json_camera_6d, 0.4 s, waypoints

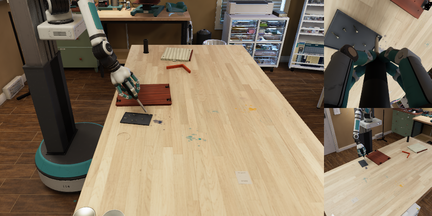R -141 -75 1300, 49 72 50, 79 -12 -60, 25, tips 0 -19 146, 15 -5 146, 10 15 146, -14 20 146, -24 -7 146. Base. Camera 1505, 0 -86 -52
{"arm": {"position": [-0.141, -0.075, 1.300], "rotation": [0.370, -0.689, 0.624, 0.791, -0.118, -0.600], "gripper": 0.025, "thumb": [0.000, -0.019, 0.146], "index": [0.015, -0.005, 0.146], "middle": [0.010, 0.015, 0.146], "ring": [-0.014, 0.020, 0.146], "little": [-0.024, -0.007, 0.146]}, "base": [0.000, 0.000, 0.000]}

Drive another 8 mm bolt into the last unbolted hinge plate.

{"arm": {"position": [-0.173, -0.055, 1.305], "rotation": [0.563, -0.811, 0.156, 0.450, 0.143, -0.881], "gripper": 0.010, "thumb": [0.001, 0.011, 0.123], "index": [-0.010, 0.002, 0.130], "middle": [-0.012, -0.014, 0.116], "ring": [0.005, -0.013, 0.119], "little": [0.013, 0.006, 0.117]}, "base": [0.000, 0.000, 0.000]}
